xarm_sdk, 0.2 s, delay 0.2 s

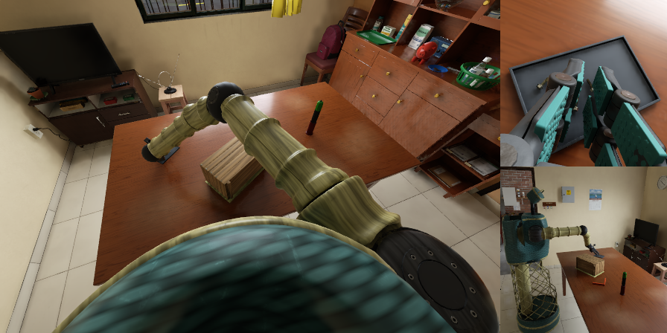R 899 282 44, 69 11 -71, 16 -99 0, 13. Base. Head -17 54. Camera 120 -21 809, 56 -17 -81, -28 -96 0
arm.set_servo_cartesian([898.8, 282.5, 44.1, 179.9, -44.5, 9.0])
arm.set_gripper_position(95)
base.move(0.0, 0.0, 0.0)
head.move(-16.5, 54.0)

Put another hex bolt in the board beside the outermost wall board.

arm.set_servo_cartesian([900.3, 282.9, 41.6, 179.9, -44.5, 9.0])
